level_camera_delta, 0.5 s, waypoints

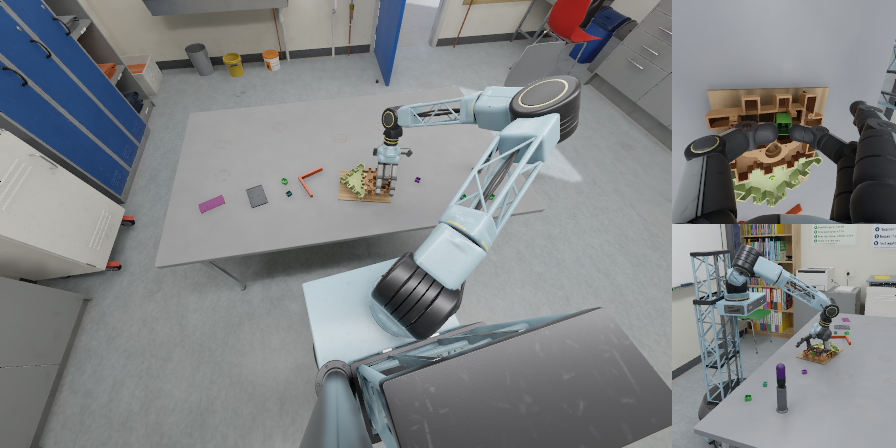R 219 831 692, -5 94 -33, -6 -33 -94, 12, tips 0 -19 158, 30 95 177, 0 16 160, -30 105 172. Base. Camera 877, 0 88 48, 100 0 0

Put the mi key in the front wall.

R502501500501504513488t500503499i500500500m500495498r500502498
